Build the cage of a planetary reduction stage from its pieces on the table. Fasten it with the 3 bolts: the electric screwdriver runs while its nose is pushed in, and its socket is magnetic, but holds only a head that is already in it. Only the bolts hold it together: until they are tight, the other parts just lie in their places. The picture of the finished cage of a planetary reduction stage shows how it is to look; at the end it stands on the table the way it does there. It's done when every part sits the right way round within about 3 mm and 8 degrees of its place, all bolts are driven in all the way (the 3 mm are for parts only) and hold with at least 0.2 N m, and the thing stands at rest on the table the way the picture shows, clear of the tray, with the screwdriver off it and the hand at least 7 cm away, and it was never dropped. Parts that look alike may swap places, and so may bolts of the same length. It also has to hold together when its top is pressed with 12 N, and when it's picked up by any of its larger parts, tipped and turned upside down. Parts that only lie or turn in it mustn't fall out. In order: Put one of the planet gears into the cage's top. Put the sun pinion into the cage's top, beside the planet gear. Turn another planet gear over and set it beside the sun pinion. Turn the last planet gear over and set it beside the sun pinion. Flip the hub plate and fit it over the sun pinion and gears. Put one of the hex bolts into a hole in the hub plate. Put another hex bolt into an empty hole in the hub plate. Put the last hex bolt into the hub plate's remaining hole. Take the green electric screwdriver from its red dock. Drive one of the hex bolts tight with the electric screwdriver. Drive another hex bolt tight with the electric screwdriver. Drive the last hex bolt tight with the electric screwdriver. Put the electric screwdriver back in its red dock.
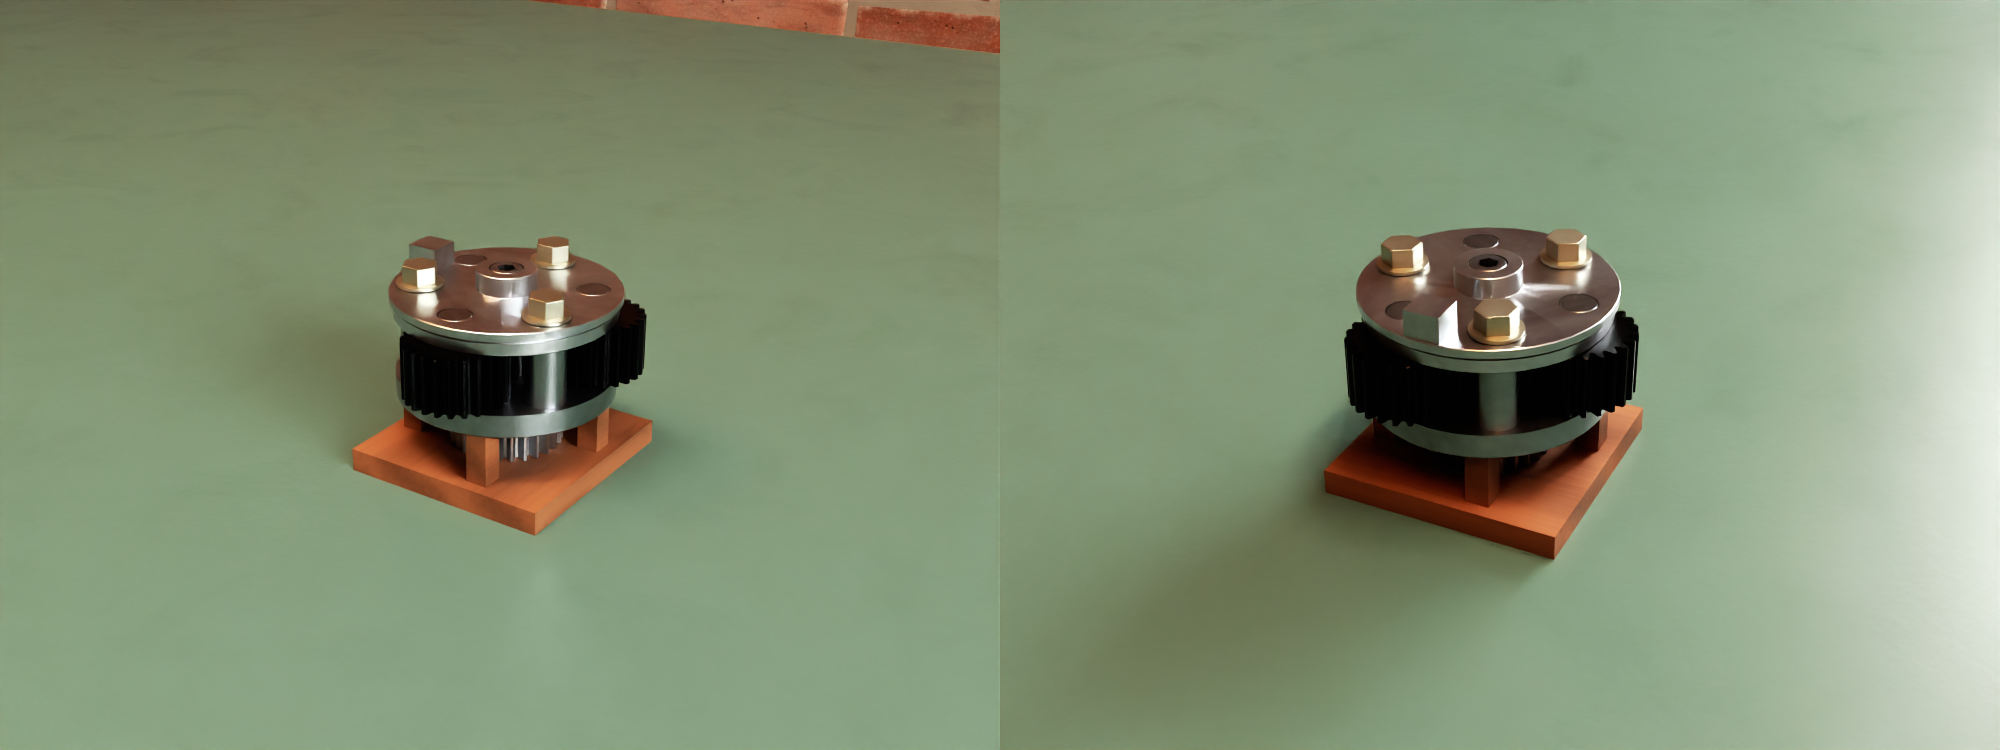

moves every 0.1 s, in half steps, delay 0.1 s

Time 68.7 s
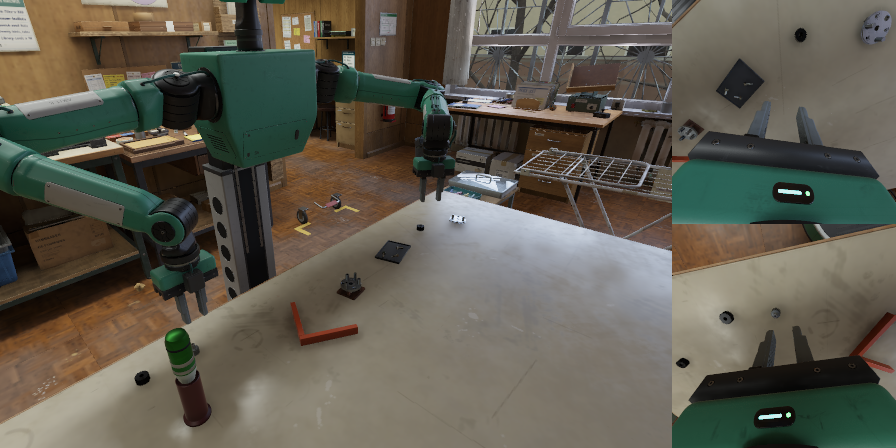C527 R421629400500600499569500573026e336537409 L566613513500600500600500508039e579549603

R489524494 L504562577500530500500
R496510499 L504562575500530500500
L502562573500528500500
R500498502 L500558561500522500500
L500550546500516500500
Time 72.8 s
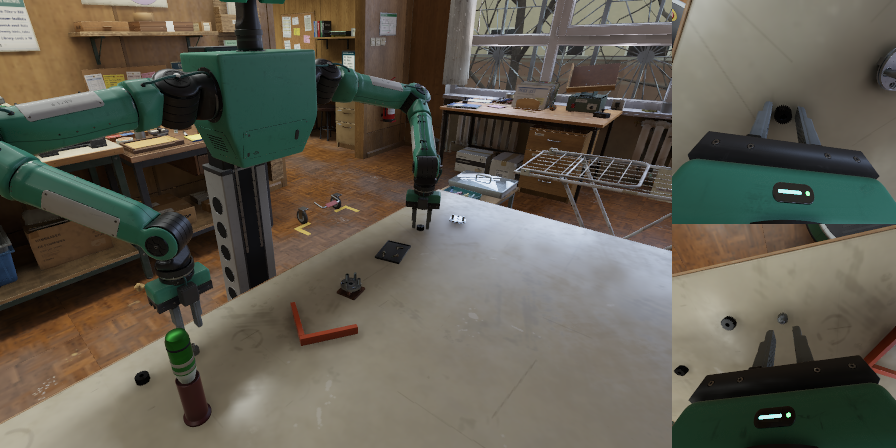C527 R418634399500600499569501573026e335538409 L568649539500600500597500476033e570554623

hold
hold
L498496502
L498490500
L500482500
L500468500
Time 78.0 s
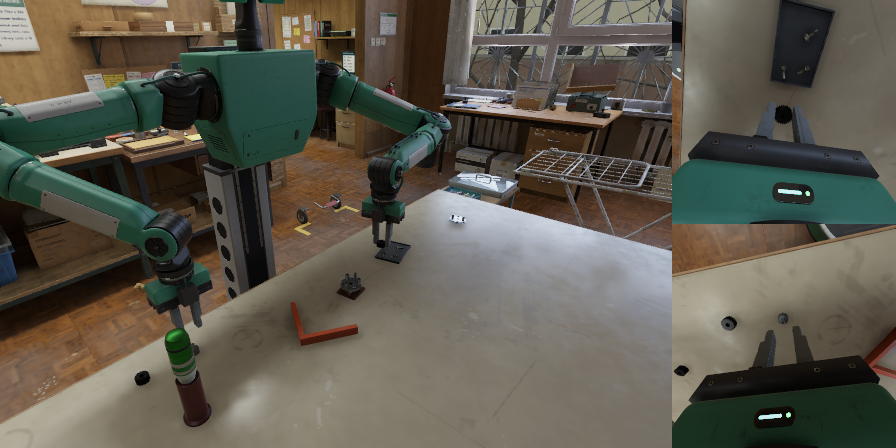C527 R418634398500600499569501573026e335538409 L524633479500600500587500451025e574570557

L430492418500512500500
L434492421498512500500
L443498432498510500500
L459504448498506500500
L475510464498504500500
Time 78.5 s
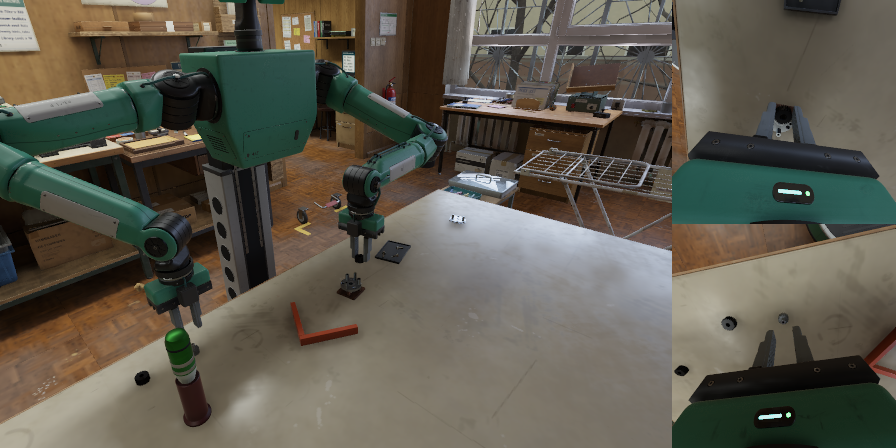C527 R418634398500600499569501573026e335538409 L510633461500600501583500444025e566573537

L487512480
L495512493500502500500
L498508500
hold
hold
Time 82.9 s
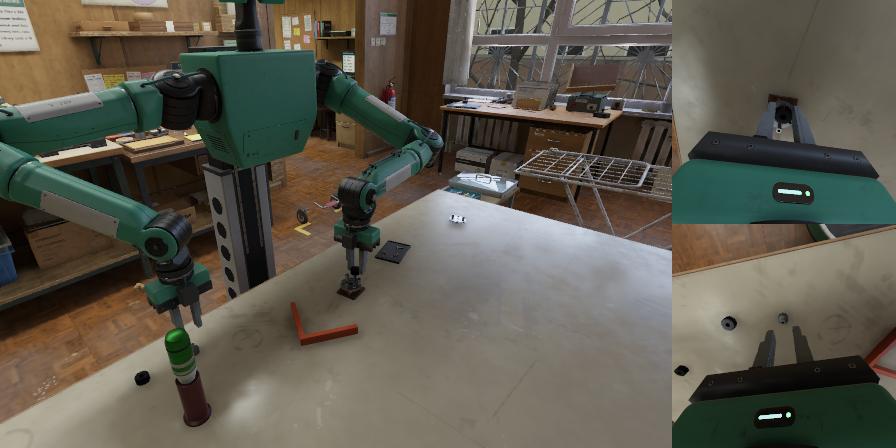C527 R418634398500600499569501573026e335538409 L508638456500600500582500443025e561575532

L500502502
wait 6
L500504502
hold
L499504504
L500502502
L502502500
L500504500
L498504502
L495502505
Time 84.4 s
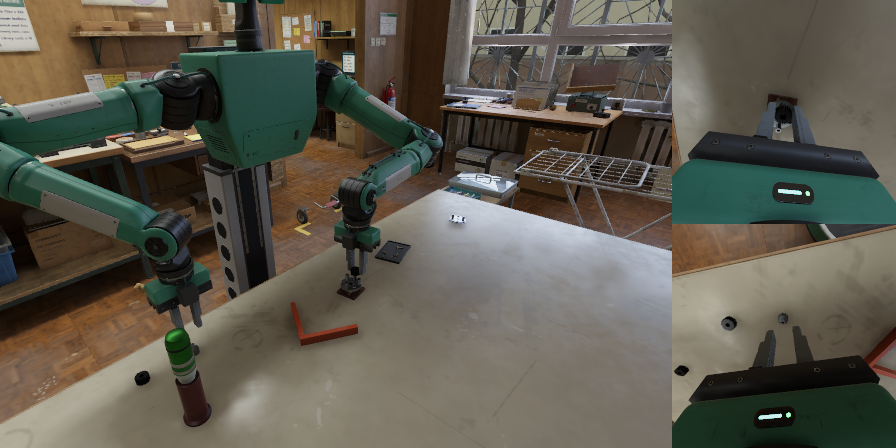C527 R418634399500600499569501573026e335538409 L508638456500600500582500442025e561575531

L497502506
L499504506
L501504508
L503502508
L505504507
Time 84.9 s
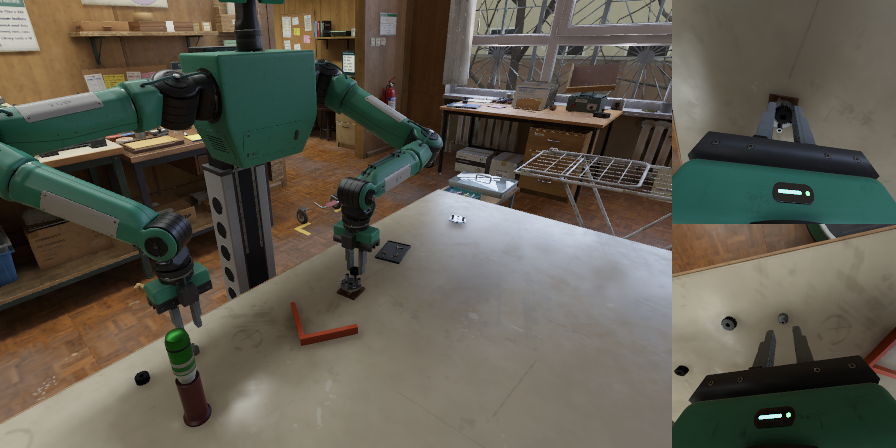C527 R418634398500600499569501573026e335538409 L508638456500600500582500443025e561576532

L506504503
L506504501500500500500
L504502499
L504504499
L502504498
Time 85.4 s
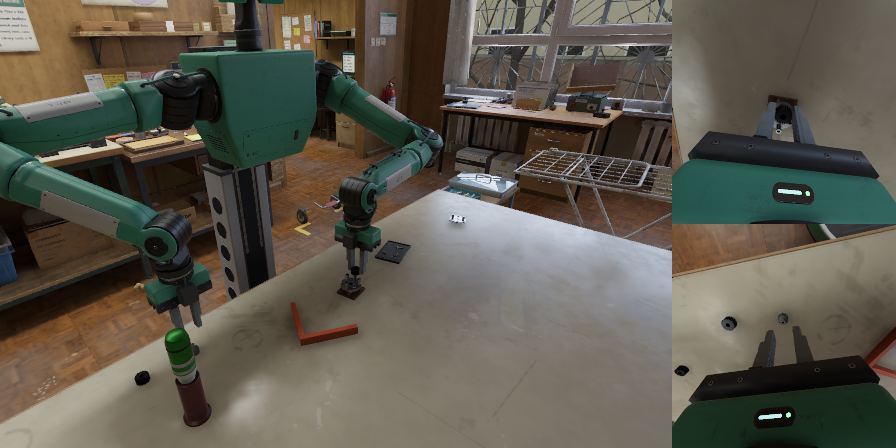C527 R418634399500600499569501573026e335538409 L508638456500600500582500442025e562576532

L500502498
L498502498
L496504499
L494504501
L493502505
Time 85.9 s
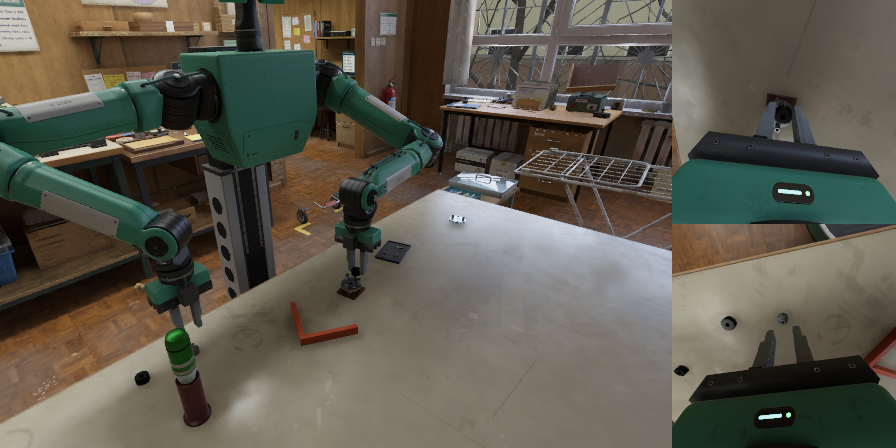C527 R418634398500600499569501573026e335538409 L508638455500600500582500442025e561576531

L493502505
L495502507
L497504508
L501504508
hold
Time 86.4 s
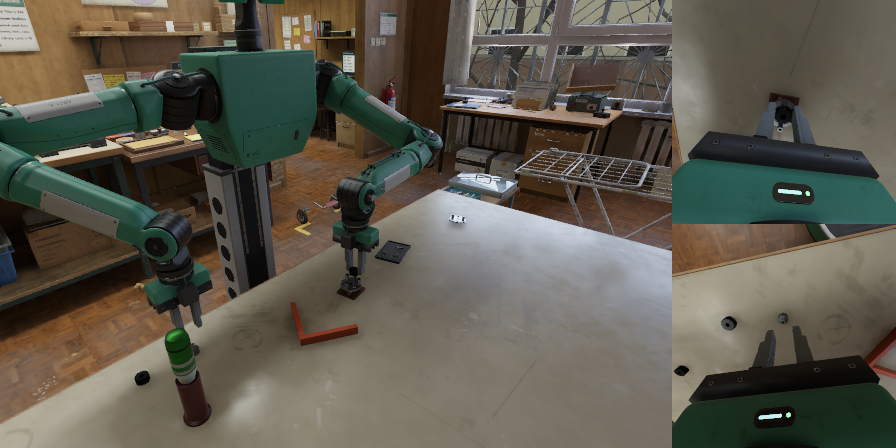C527 R418634398500600499569501573026e335538409 L507638456500600500582500442025e561576532

L503502508
L503504508
L503504506
L503502504
L505504505
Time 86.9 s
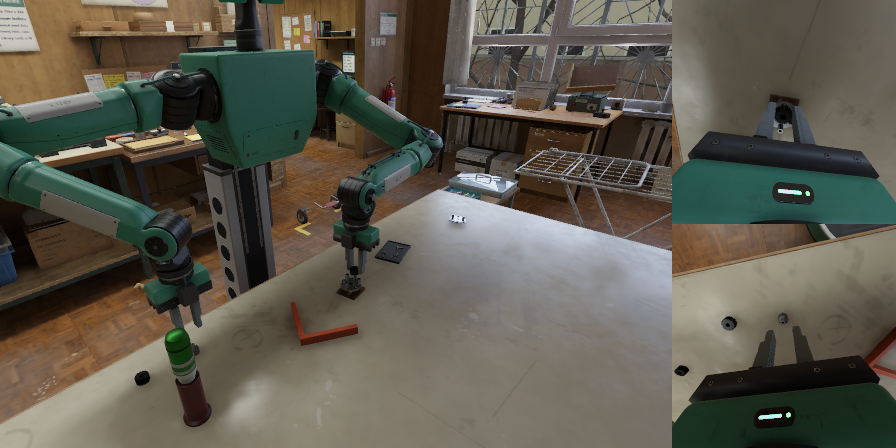C527 R418634398500600499569501573026e335538409 L507638456500600500582500442025e561576532

L506504503
L506502503
L506504501
L506502501
L504504499
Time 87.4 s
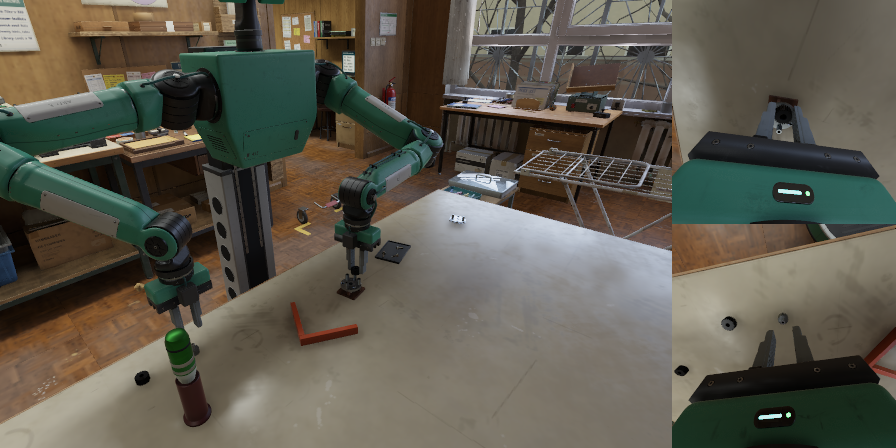C527 R418634399500600499569501573026e335538409 L508638456500600500582500442025e562576533

L502502498
L500504498
L500502498
L498502500
L496502499
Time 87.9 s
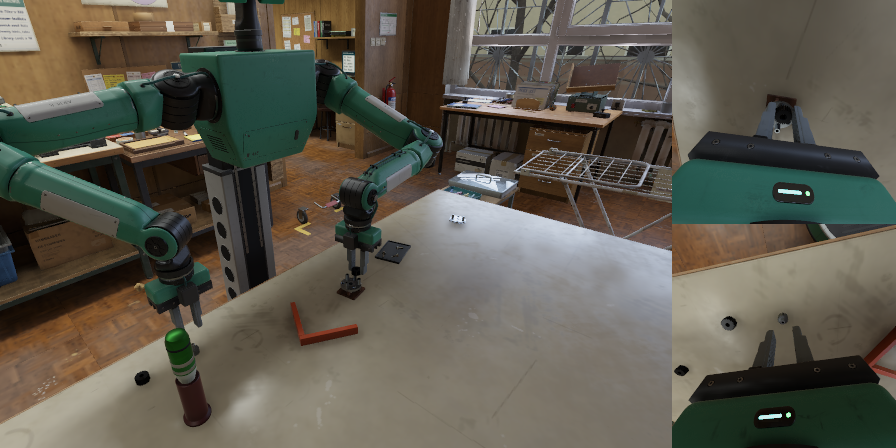C527 R418634399500600499569501573026e335538409 L508638456500600500582500442025e561576532

L494504501
hold
L493502505
hold
L497502508
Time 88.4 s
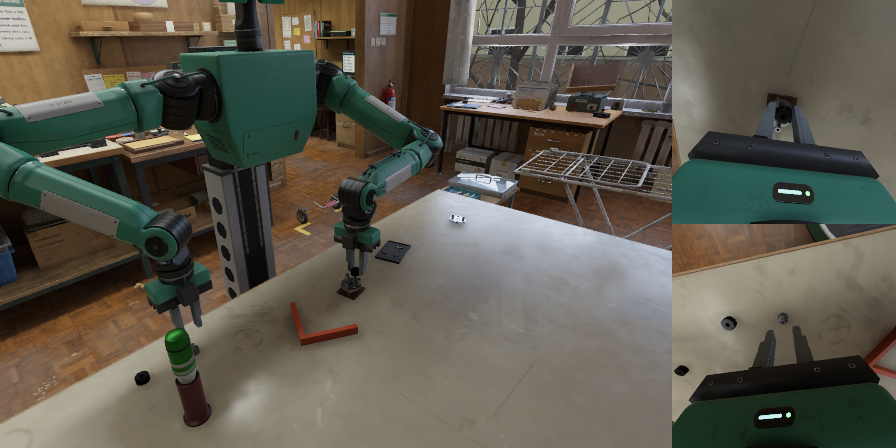C527 R418634398500600499569501573026e335538409 L508638455500600500582500442025e561576531

L499504508
L501504508
L503502506
L505504507
L506504503
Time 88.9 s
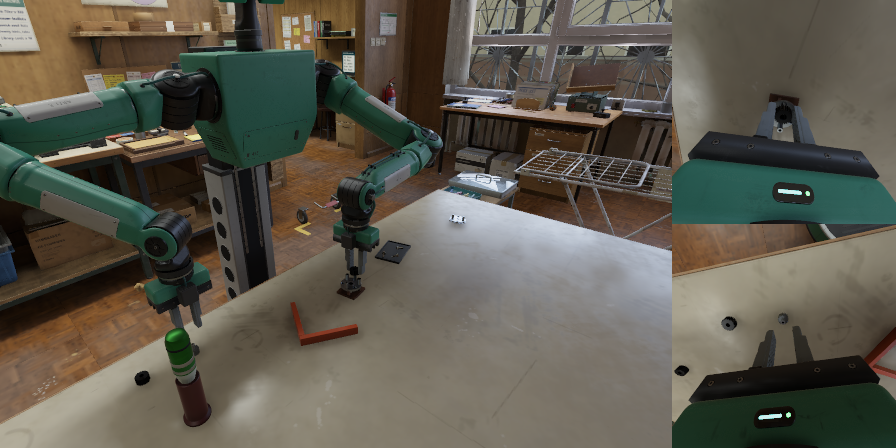C527 R418634398500600499569501573026e335538409 L507638456500600500582500442025e561576532

L504504503500502500500
L504502501500504500500
L502500502500502500500
L500498502
L497502504
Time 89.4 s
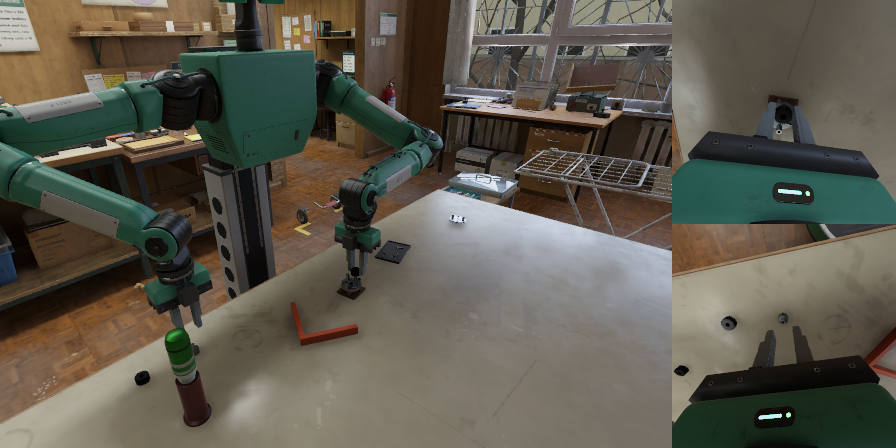C527 R418634398500600499569501573026e335538409 L508638456500600500581500441025e561576532

hold
L500504502
L500504502
L500504502
L500502502498500500500
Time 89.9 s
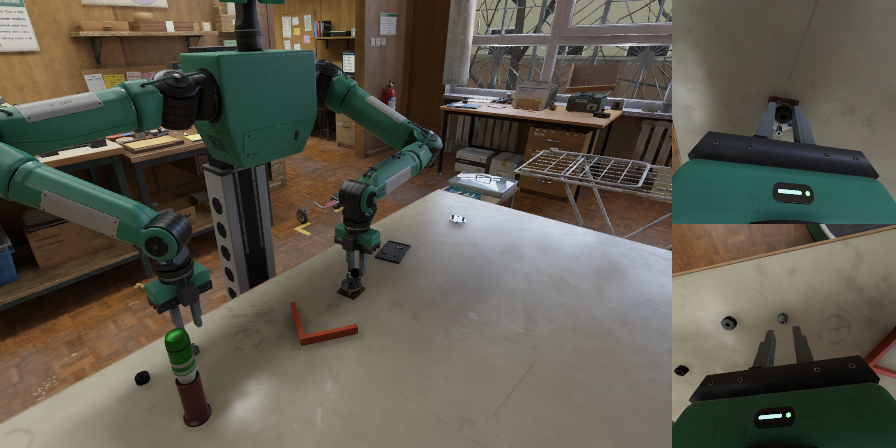C527 R418634398500600499569501573026e335538409 L508640456500600500581500441025e561577532

L500504502
L500504502
L500504502
L500502502
L500504502
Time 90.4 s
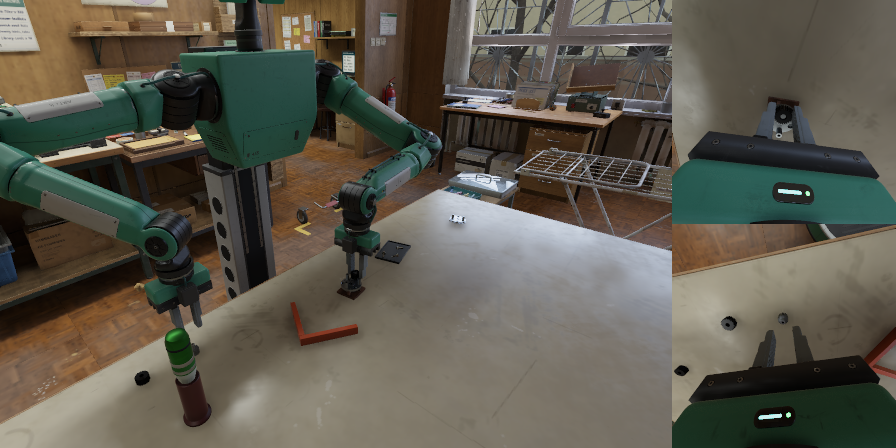C527 R418634398500600499569501573026e335538409 L508641456500600500581500441025e561577533

L500504502
L500504502
L500502502
L500502502
L500504502
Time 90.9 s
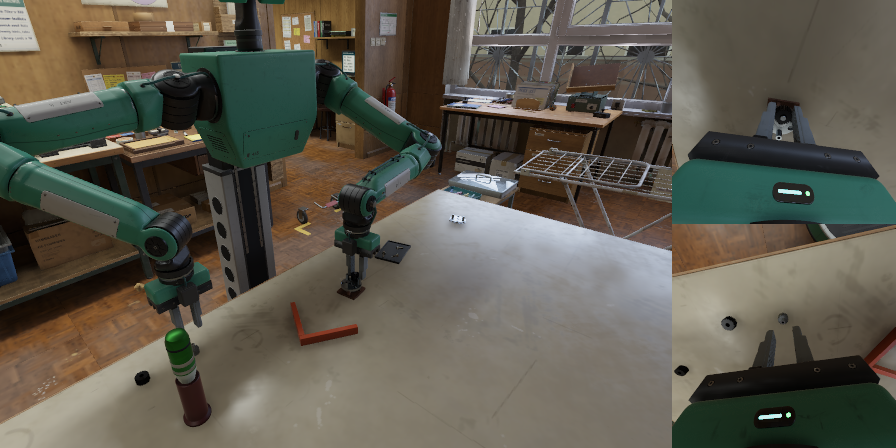C527 R418634398500600499569501573026e335538409 L508642456500600500581500441025e561578533

L500504502
L500504502
L500504502
hold
L500506502
hold
L499504504
hold
L499502504
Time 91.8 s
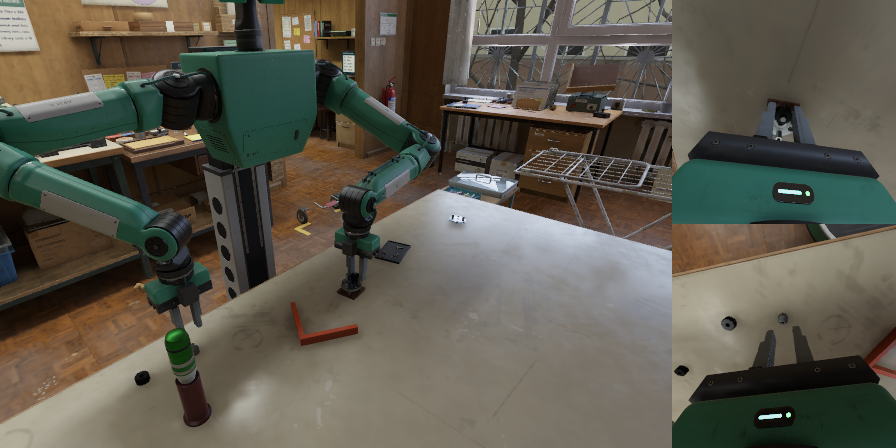C527 R418634398500600499569501573026e335538409 L508643456500600499581500441025e560578533

L500498502
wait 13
L500498502500500500514
L500498502500500500506
hold
hold
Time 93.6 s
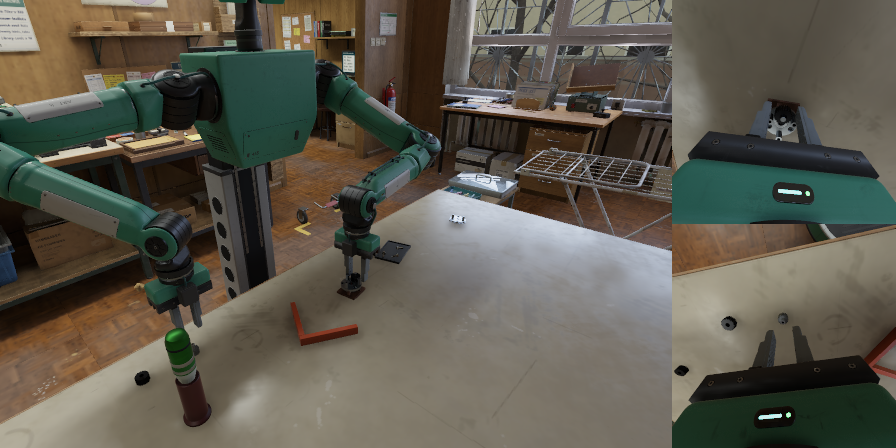C527 R418634398500600499569501573026e335538409 L508643456500600500581500441031e560578533

L499496504
L501490504
L502480502
L502470502
L500466502
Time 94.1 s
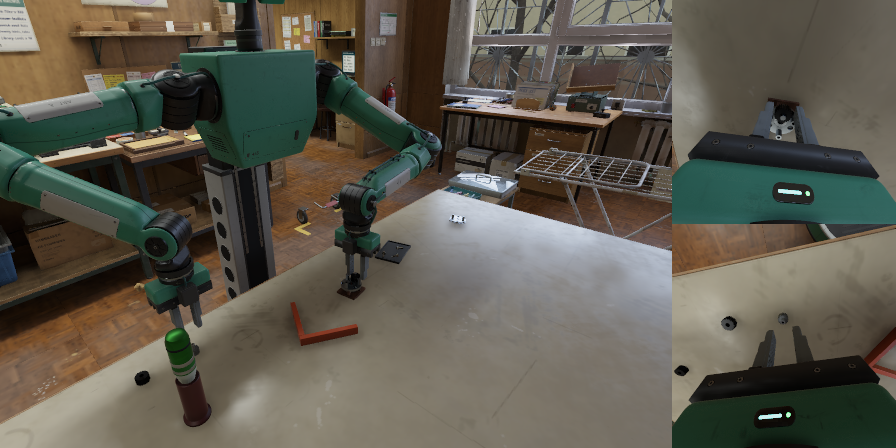C527 R418634398500600499569501573026e335538409 L508641456500600500581500441031e561577533

L500472502
L500482502
hold
L500496502
hold
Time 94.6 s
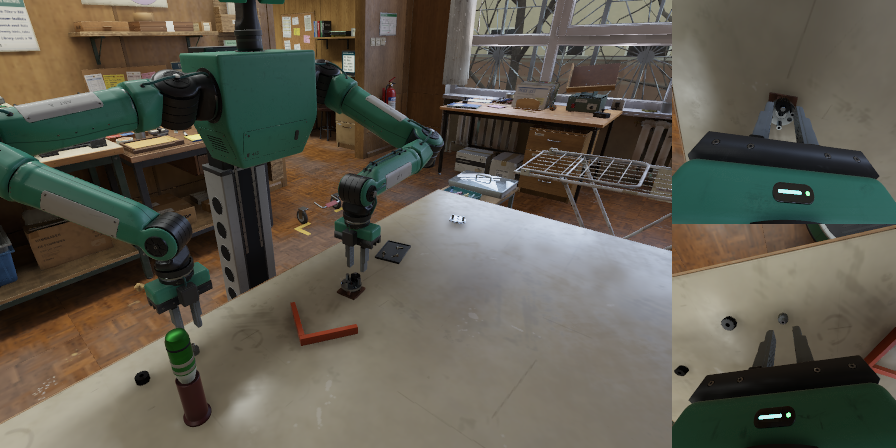C527 R418634398500600499569501573026e335538409 L508636456500600500581500441031e562575532

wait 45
R500500502500500500496
R500508502500502500500
R500518500500504500500
R500530498500506500500
R501538496500506500500
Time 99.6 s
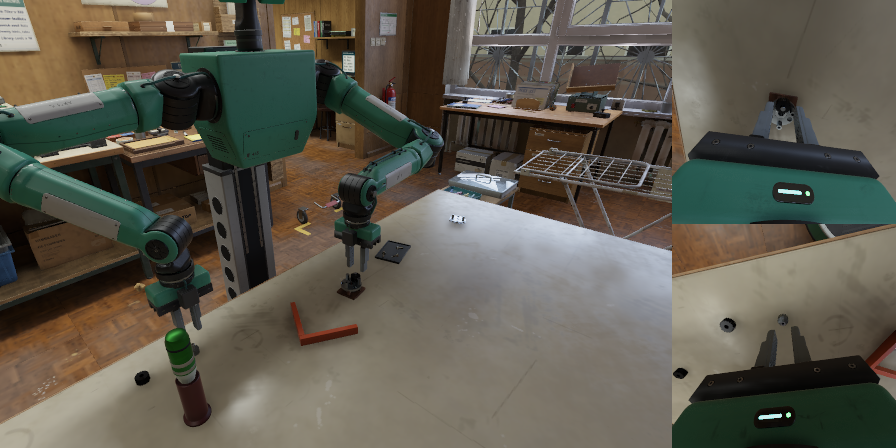C527 R418637398500600500570500571022e336539408 L508636456500600500581500441031e562575532

R502534498500506500500
R500528500
R500520502
R499514504
R499510504
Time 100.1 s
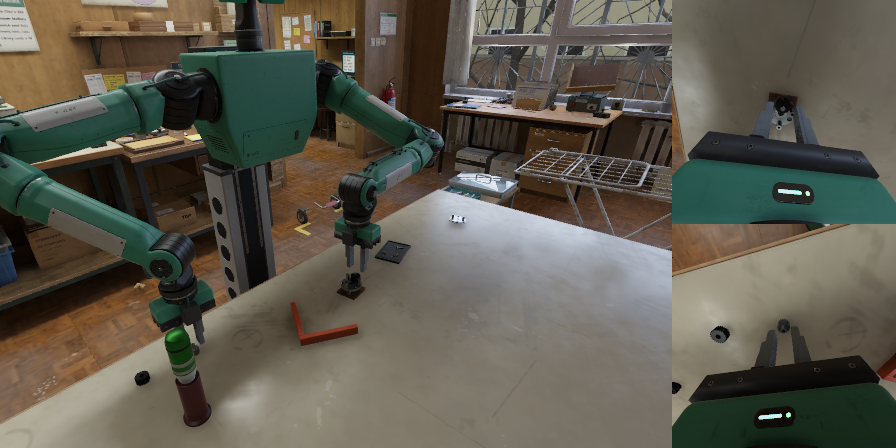C527 R418645397500600500573500569022e339542407 L508636456500600500581500441031e562575532

R500506502
hold
hold
R500496502500500500478
hold
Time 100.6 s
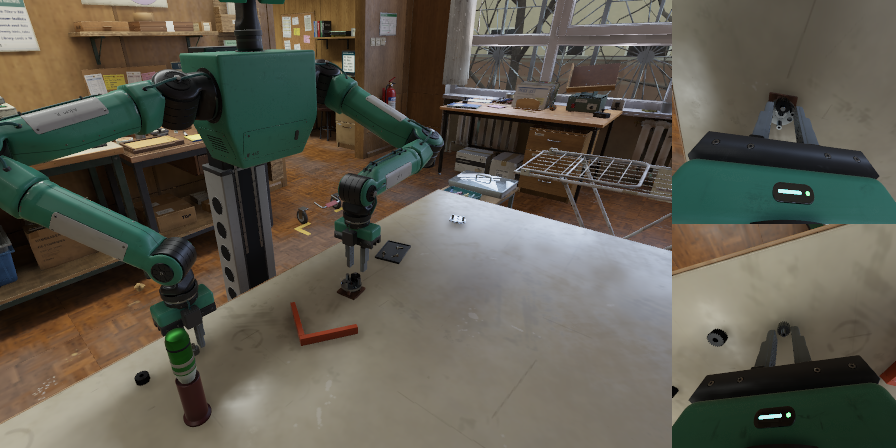C527 R418646397500600500572500569022e339543407 L508636456500600500581500441031e562575532

hold
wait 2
R502494502
R502486502
R502472502
R500458502
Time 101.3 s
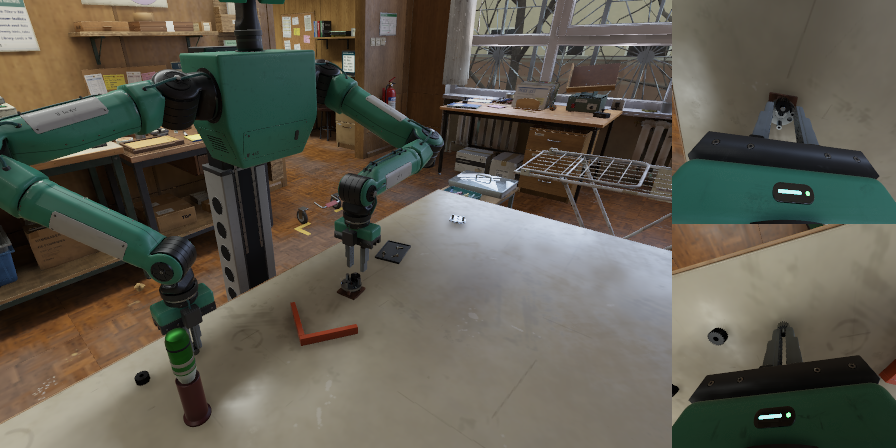C527 R419645397500600500572500569007e339542407 L508636456500600500581500441031e562575532

R500460502
R500470502
R501484504
hold
hold
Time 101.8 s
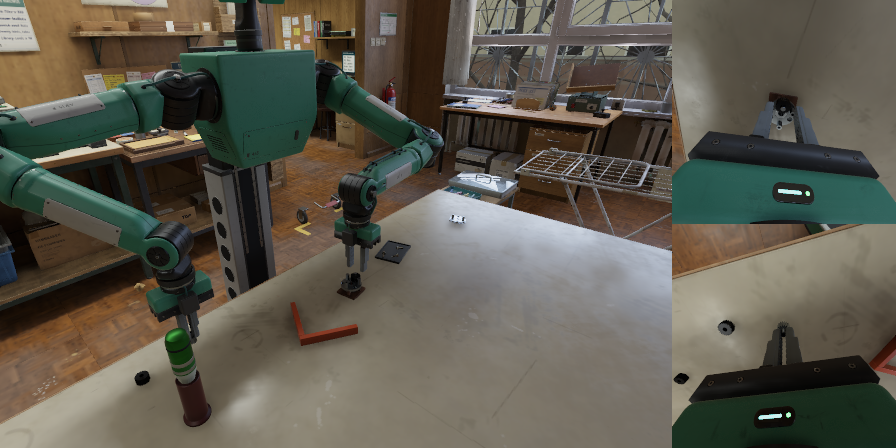C527 R419638397500600500572500569007e337540408 L508636456500600500581500441031e562575532

hold
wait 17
R499492504 L501494504
R503488504500502500500 L501488504
R517482512500508500500 L510482513
R533480525500516500500 L523480525
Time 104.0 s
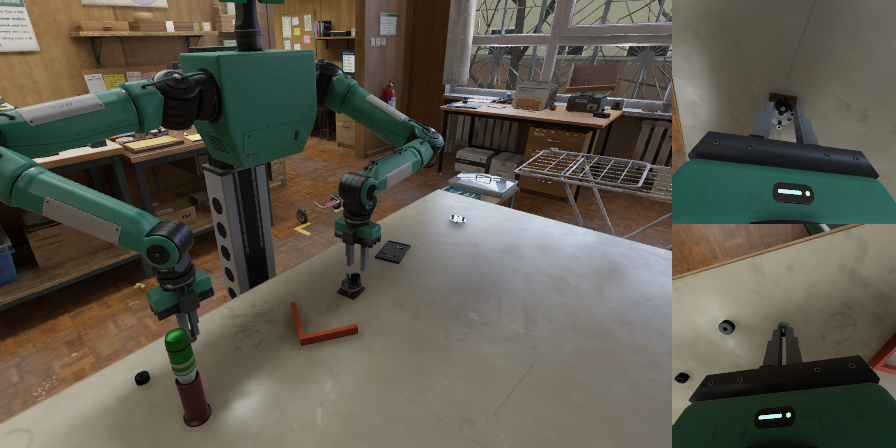C527 R419636398500600500573500568007e337540408 L508634456500600500581500441031e563574533

R555482540498526500500 L541480542
R576486551498536500500 L553480554
R591488559500542500500 L564482565
R595490561500544500500e584550459 L567486570
R597492561500544500500 L569486572e539474586
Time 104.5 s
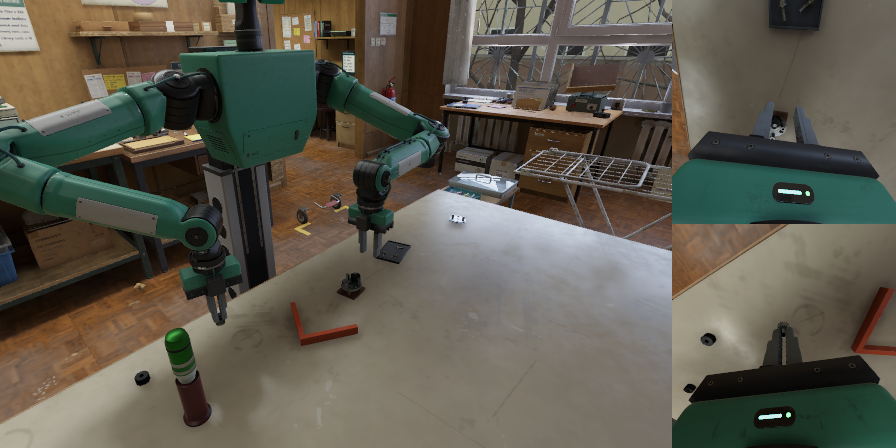C527 R437633409500600500590500544007e351549400 L521630469500600499581500441031e572571550

R595492559500544500500 L567484572
R595490557500544500500 L567484572
R593490557500544500500 L565490573500500500500
R595488559498544498500 L560492565
R595490559498544498500 L549494555
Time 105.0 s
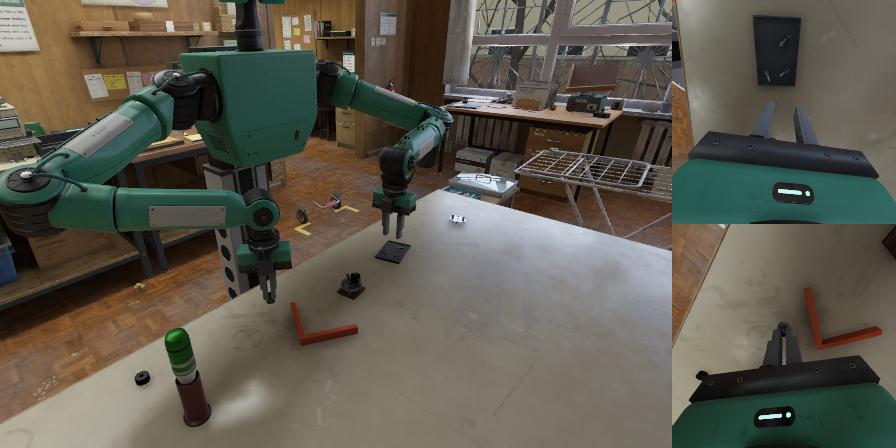C527 R461631424500600500600500506007e377562394 L538627487500600499581499441031e579564573

R593492557500544500500 L535494539
R594492553500544500500 L521496525
R596492555500546500500 L511496512
R597492555500544498500 L501498504
R590496552498540498500
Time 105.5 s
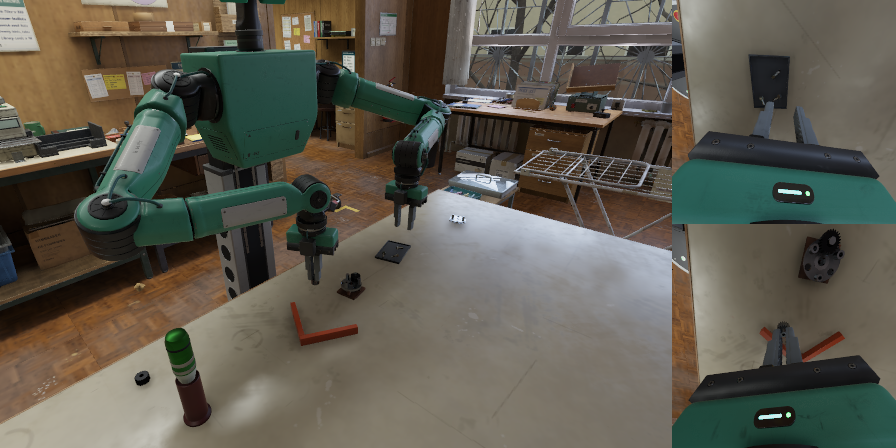C527 R484629438500600500595500470007e401572396 L545626494500600499581500441031e579562581

R580500549498538498500
R561508540500530500500 L498498502
R541512528500520500500
R520514513500510498500
R505512507500504498500
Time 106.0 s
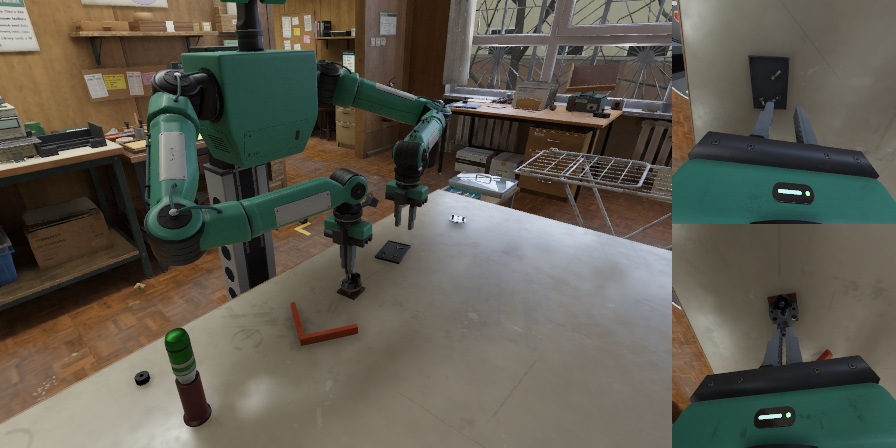C527 R503631449500600499582500442007e423579403 L545626495500600499581500441031e579562581

R498508502
hold
hold
hold
hold
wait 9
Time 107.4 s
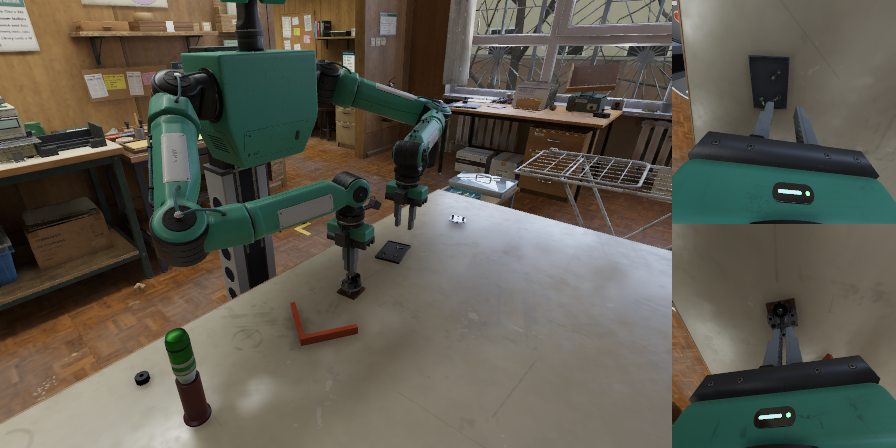C527 R504633449500600500581499442007e423580403 L545626494500600499581500441031e579562581

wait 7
R498500502
R496504501500502500500
R496510501
R494516501
R494520501
R496520499
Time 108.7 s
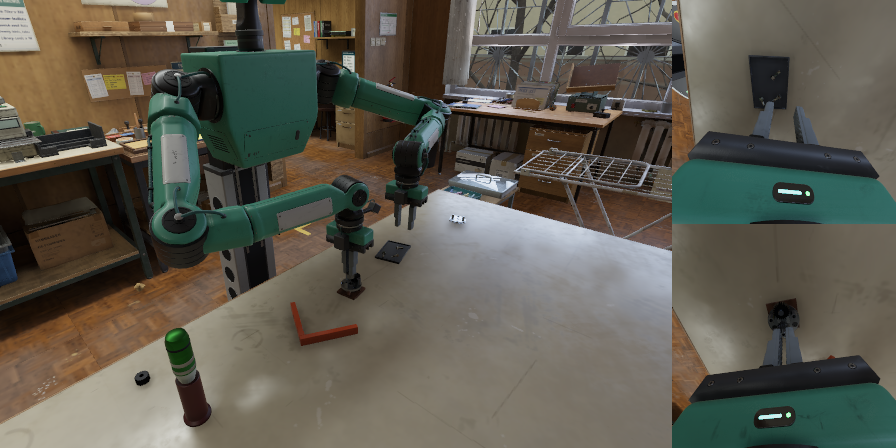C527 R503636450500600499581500441007e422581404 L545626494500600499581500441031e579562581

R498518500
R498514502
R498510502
hold
R498498502
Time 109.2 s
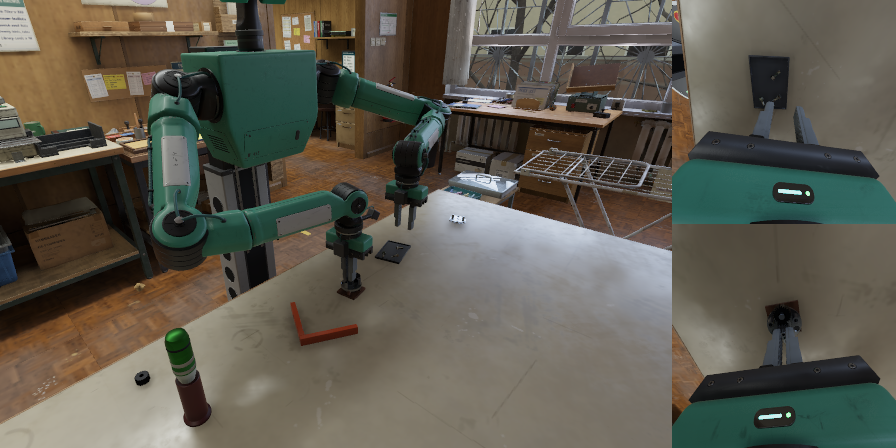C527 R503640450500600500581500441007e421583405 L545626495500600499581500441031e579562581

R500496502
R500498502
R501500504
hold
R501498504
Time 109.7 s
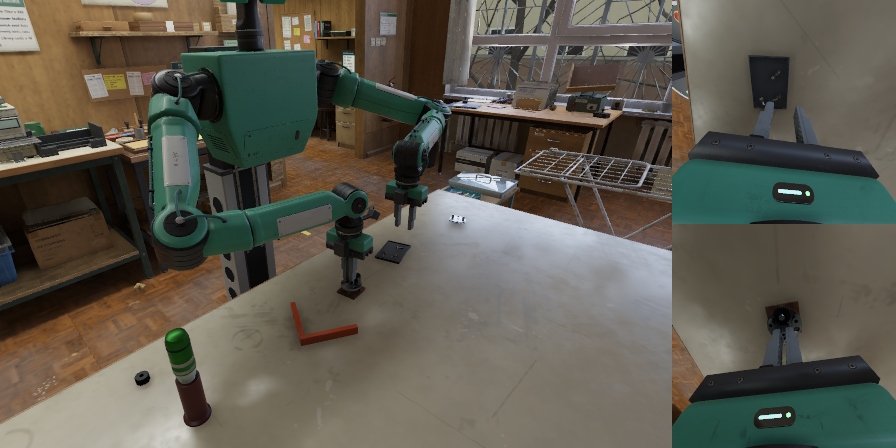C527 R503640450500600499581499441007e422583405 L545626494500600499581500441031e579562581

hold
R500498502
hold
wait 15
R500498502500496500500
R500498502500490500500
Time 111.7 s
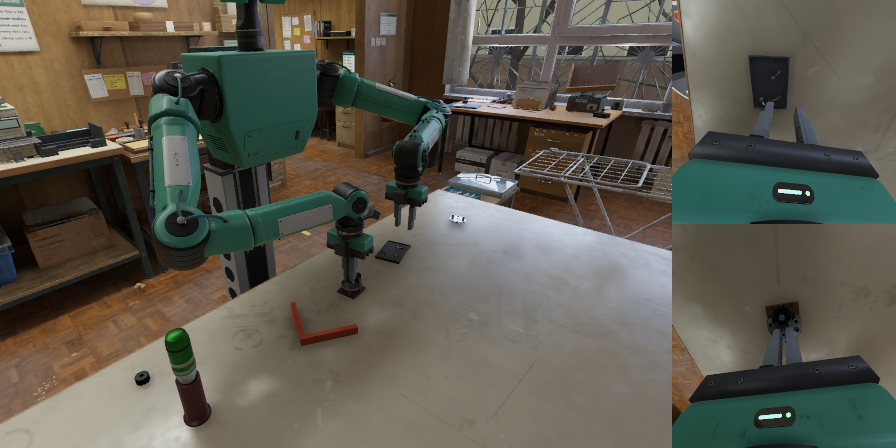C527 R503640450500600499581499441007e422583405 L545626494500600499581500441031e579562581

R500498502500480500500
R500500502502472500500
R500498502502464500500
R500498502500458500500
R500498502500456500500
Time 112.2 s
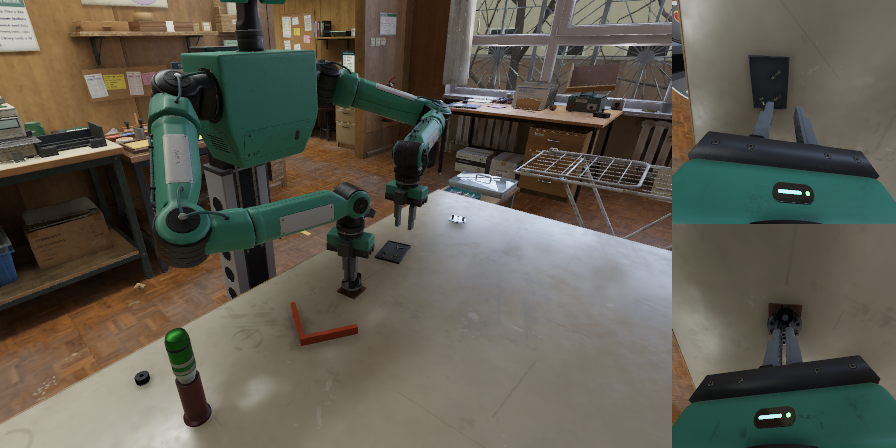C527 R504640450500600499594500466007e424580404 L545626494500600499581500441031e579562581

R502498502500456500500
R502498500500454500500
R502498500500452498500
R502498502500454498500
R502498502500458500500
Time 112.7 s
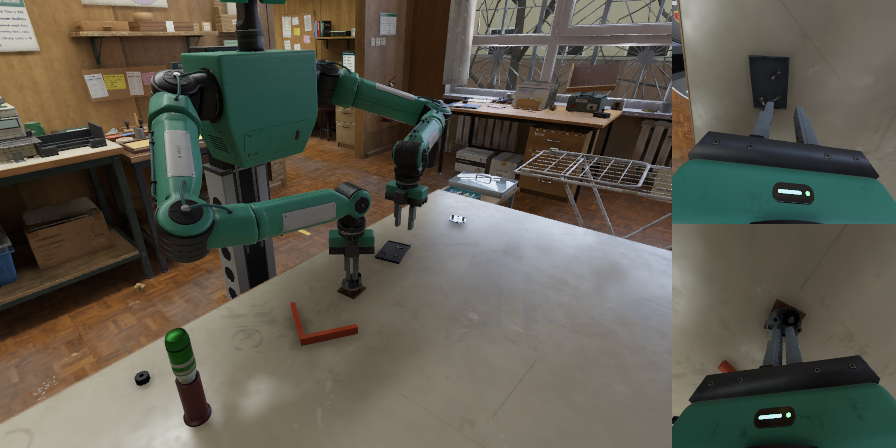C527 R504640451500600499600500507007e425576402 L545626494500600499581500441031e579562581

R502498502500464500500
R500498500500468500500
R498498502500478500500
R500498502500486500500
hold
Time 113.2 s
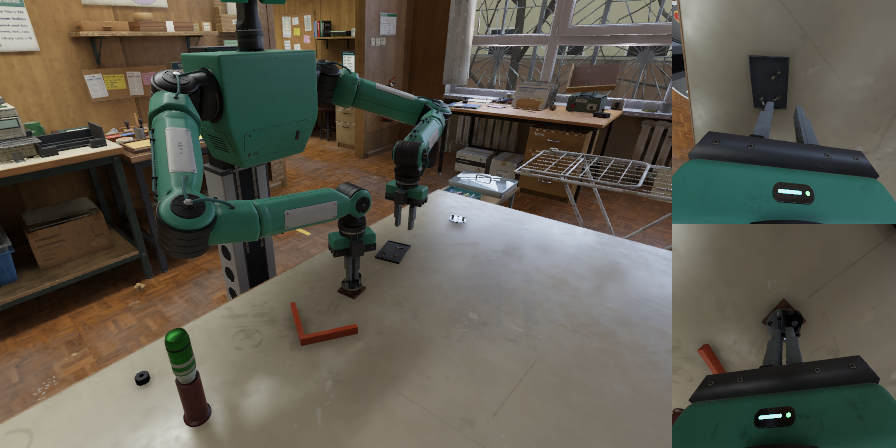C527 R505640451500600499595500531007e427574402 L545626494500600499581500441031e579562581

hold
hold
hold
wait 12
R498500502500500500515
R498500502500500500505
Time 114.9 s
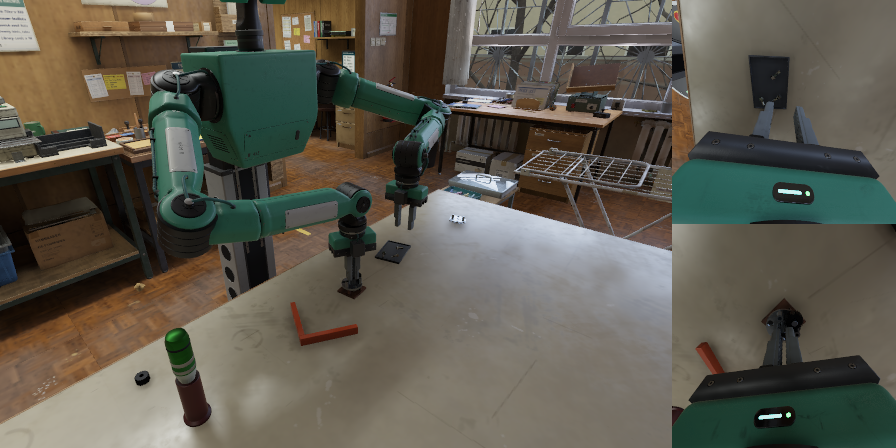C527 R505640451500600499595501532008e427574402 L545626494500600499581500441031e579562581

hold
hold
R498496500
R498488502
R498480502
R498472502
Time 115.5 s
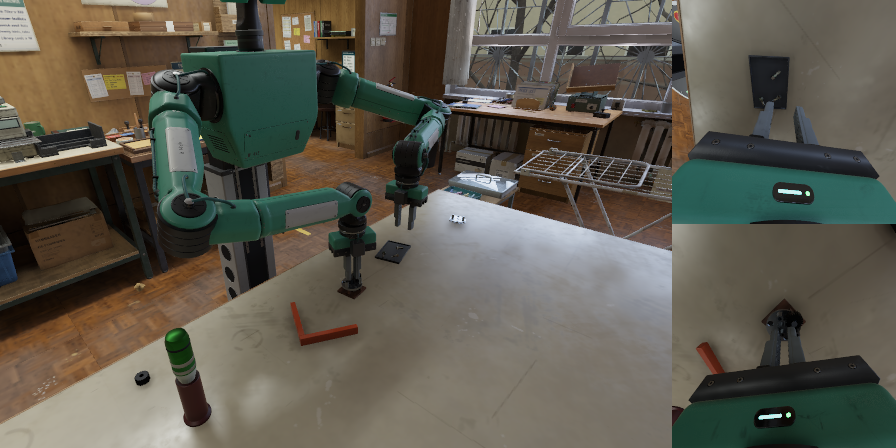C527 R505639451500600499595501532012e427574401 L545626494500600499581500441031e579562581

R496472501
R498482502
hold
hold
R498498500
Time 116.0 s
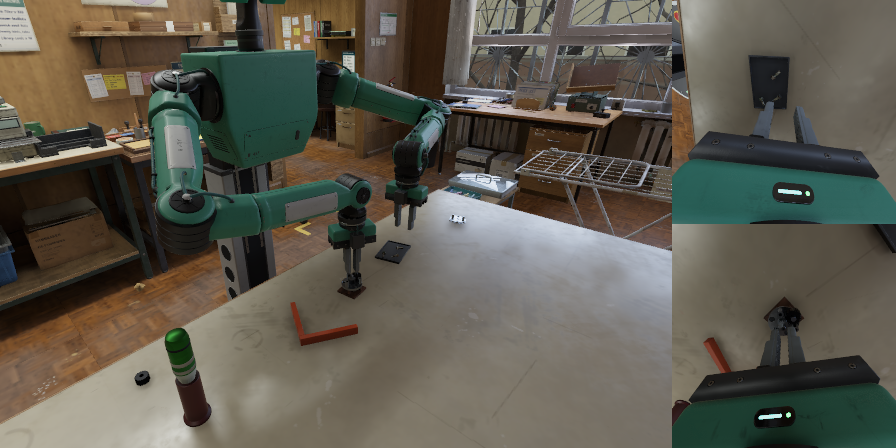C527 R505634451500600499595501532012e427572401 L545626494500600499581500441031e579562581

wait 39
R496496501
R494490501500502500500
R485484494500508500500
R472482486500518498527
R449484475500532498500
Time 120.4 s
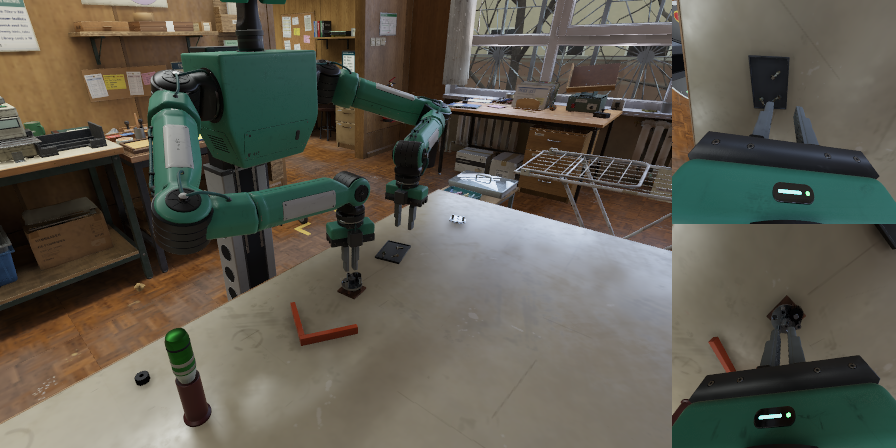C527 R503632450500600499596501528015e426571400 L545626495500600499581500441031e579562581

R428488466500546500500
R415494458500556500500
R411498458500558500500
R409498454500560500500
R401498452500562500500
